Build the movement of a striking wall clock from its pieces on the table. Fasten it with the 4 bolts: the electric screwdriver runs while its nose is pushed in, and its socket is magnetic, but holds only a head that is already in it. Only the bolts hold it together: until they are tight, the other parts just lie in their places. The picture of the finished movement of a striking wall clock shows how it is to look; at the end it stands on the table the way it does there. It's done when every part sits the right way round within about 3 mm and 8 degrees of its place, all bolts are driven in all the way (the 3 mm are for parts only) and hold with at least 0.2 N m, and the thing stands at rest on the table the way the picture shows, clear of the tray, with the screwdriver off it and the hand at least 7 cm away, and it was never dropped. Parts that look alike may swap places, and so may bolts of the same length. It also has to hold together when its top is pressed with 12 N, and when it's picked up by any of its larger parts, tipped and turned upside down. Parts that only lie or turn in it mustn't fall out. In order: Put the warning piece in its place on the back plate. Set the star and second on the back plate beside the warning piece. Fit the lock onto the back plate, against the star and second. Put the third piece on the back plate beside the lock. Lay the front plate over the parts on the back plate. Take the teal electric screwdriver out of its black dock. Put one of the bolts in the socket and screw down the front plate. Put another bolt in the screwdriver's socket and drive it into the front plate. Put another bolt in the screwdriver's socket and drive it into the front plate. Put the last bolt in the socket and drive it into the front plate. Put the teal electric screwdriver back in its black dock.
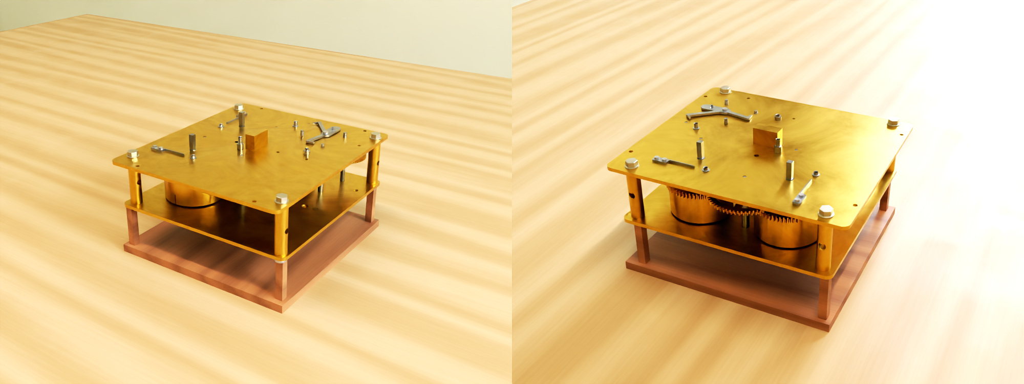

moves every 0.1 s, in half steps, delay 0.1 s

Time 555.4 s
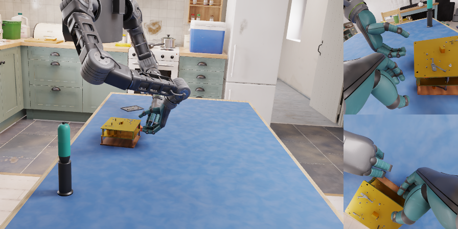C516 R477615609407535512536593506040t515519624i521575626m504574625r488575622e436551560 L481629636467593483473508596031t515475624i523429625m506429624r490460565e469575754

R509480498527488479500 L515490505500518500500t502479492i499512497m499512496r500500497
R509482498529490479500 L515490505498518499500t501492498i500506499m500506499r500500497
R509486498528490477500 L513490504499518498500t500499501i500503500m500503500r500500497
R507490498528490477500 L512490502499518498500t498519507i501492503m501492504r500500505
R507490496528490477500 L512488502499518498500t498513505i501495502m500496503
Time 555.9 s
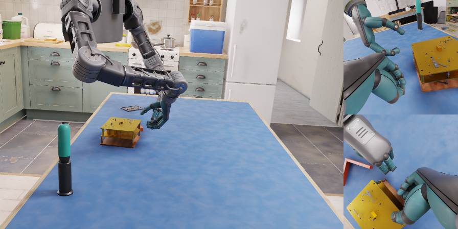C516 R479610609414550513551580532040t515519624i521575626m504574625r488575622e429549555 L484626637466593487489509599000t517453618i523442623m506442621r490460560e477572753

R506492495528490477500 L510488501499518498500t498512504i501496502m500495503
R505494497526492476500 L506488502499518498500t500498500m500501500
R506496495526492476500 L504488499497516497500t501488497i499505499m500505498r500499498
R504496493526492474500 L502488499497516495500t503476491i498511496m499511495r500500497
R504498493526492474500 L501488498499518496500t502478491i498511496m499511496r500500497
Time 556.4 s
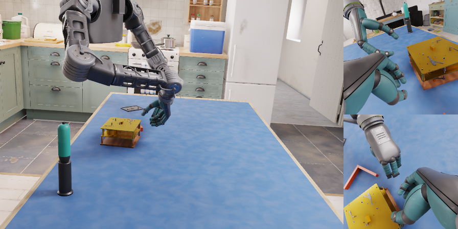C516 R482609608426564521563554556040t515519624i521575626m504574625r488575622e420548551 L487623637468594491506512599005t516460622i523439624m506440623r490459564e483570750

R502500492524494474500 L497488495499518496500t503478488i498512495m499511495r500500497
R504502493524494474500 L494488492498516493500t502484492i499510496m500507497r500500497
R498504491525494472500e469494491 L488488490498516493500t503483491i499511496m500507497r500500497
R497506491523494471500 L487486488498516493500t502485492r500499497
R497508489521494471500 L486486485498516491500t502483491i498513496m500508497r500499497
